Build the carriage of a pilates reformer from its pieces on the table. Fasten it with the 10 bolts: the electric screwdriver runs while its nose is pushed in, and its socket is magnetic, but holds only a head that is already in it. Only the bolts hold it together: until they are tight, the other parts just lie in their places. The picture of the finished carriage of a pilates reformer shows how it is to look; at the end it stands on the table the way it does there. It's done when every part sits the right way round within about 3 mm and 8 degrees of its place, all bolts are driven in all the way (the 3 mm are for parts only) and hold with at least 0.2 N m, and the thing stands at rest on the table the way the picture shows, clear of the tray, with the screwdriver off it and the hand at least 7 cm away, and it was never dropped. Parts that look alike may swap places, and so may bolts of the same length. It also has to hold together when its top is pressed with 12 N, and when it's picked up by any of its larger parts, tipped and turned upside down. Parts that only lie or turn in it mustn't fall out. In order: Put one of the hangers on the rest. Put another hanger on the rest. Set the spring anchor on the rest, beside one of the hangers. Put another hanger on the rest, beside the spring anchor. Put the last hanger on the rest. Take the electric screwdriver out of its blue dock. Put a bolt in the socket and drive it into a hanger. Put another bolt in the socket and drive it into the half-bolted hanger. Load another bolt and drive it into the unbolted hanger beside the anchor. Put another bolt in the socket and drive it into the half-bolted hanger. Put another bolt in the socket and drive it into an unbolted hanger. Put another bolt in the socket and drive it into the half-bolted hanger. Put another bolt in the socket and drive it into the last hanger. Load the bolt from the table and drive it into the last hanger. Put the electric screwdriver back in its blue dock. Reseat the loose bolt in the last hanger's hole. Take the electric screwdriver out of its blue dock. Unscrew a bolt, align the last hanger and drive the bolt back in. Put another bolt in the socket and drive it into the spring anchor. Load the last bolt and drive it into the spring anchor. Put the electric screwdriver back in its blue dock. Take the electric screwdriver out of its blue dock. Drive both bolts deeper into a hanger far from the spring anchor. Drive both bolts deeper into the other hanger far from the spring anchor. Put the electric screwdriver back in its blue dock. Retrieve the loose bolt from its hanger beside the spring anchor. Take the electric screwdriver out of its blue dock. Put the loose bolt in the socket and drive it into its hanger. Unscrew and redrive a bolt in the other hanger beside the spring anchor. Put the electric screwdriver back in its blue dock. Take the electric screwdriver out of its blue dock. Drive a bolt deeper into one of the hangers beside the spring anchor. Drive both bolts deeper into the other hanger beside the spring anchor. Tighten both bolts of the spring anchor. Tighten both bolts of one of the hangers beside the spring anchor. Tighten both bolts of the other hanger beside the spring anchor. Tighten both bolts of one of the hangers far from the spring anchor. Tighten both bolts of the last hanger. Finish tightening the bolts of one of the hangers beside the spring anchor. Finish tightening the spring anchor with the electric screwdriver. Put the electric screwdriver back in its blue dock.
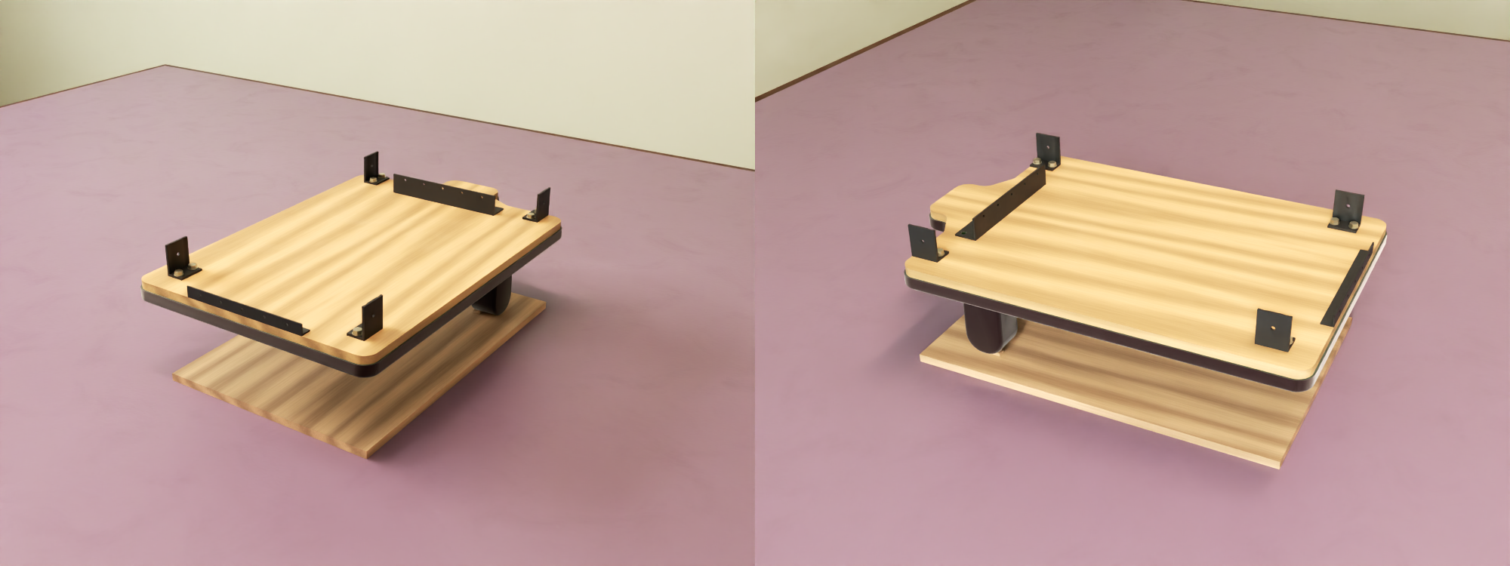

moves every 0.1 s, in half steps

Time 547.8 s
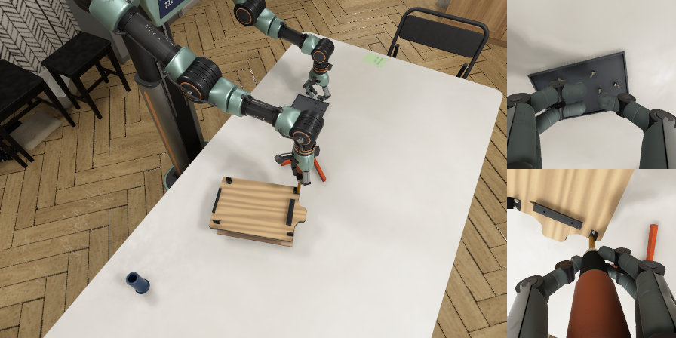C556 R527724393499600503476497597018t500482645i512516646m488519646e456653427 L555760516499600501572501431011t500514630i512487631m488486630e488677550

R498502501t500520491i500485494m500482493
Rt500504499i500497499m500497499
Rt500499500i500501500m500501500
Rt500498500i500502500m500502500
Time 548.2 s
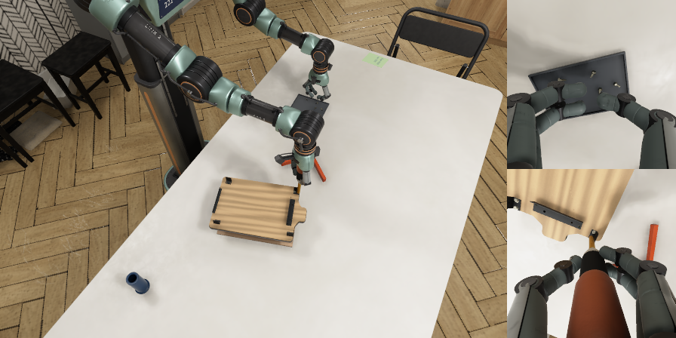C556 R527724393499600503476497597022t500480646i512518647m488520646e457653427 L555760516499600501572501431011t500514630i512487631m488486630e488677550

Rt500497500i500503500m500503500
R497500502t500495500i500507500m500505500
Rt500494500i500508500m500506500
Rt500496500i500505500m500503501
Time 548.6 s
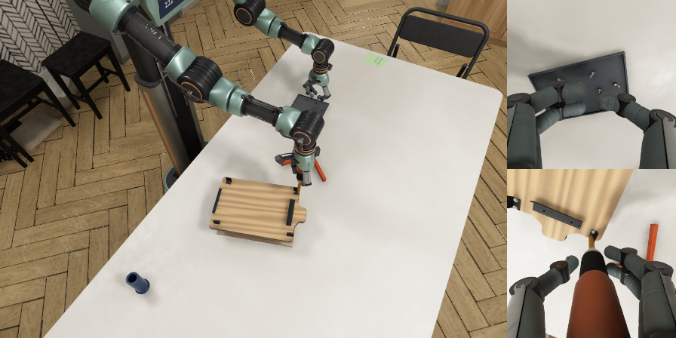C556 R527724393499600503476497597034t500475646i512524647m488526646e457653427 L555760516499600501572501431011t500514630i512487631m488486630e488677550

Rm500500501
hold
Rm500499500
R501498502
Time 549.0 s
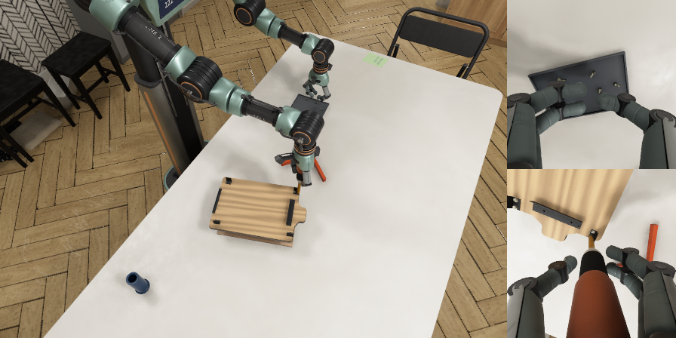C556 R527724393499600503476497597035t500474646i512525647m488525647e457653427 L555760516499600501572501431011t500514630i512487631m488486630e488677550

hold
R501498502
hold
Rt500505500i500495500m500495500
